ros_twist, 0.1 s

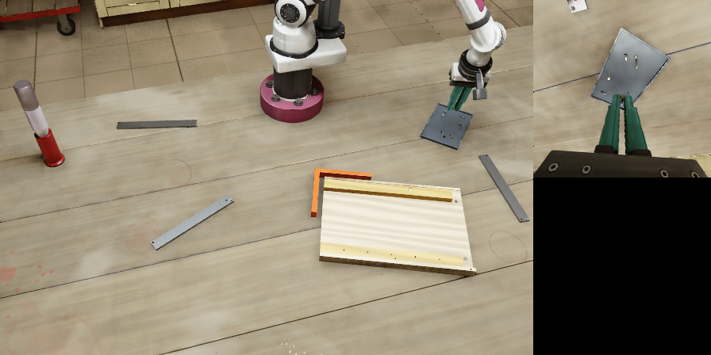R 192 367 824, -23 9 -97, -37 -93 0, 6. Camera 1045 -352 1668, -65 18 -74, 26 97 0

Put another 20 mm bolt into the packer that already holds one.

twist: {linear: {x: 0.119, y: -0.194, z: 0.003}, angular: {x: -0.35, y: -0.79, z: -0.58}}
gripper: {position: 0.004}
